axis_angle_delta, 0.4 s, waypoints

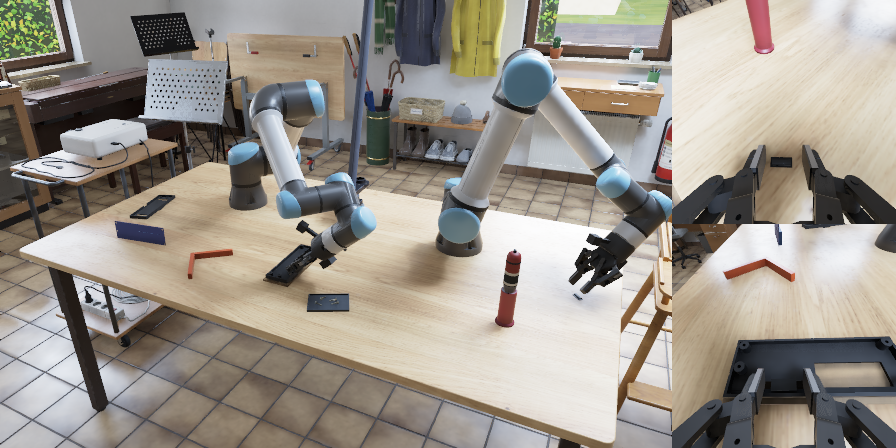R 439 35 38, 4 -77 -64, -100 -2 -4, 43. L 203 795 48, 46 -51 -73, -74 -67 0, 40. Camera 1565 768 819, -79 -42 -44, -46 89 -2

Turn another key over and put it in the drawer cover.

right position: 0.5 0.0 0.1; rotation: -0.02 -1.00 0.00 1.0
left position: 0.0 0.0 0.0
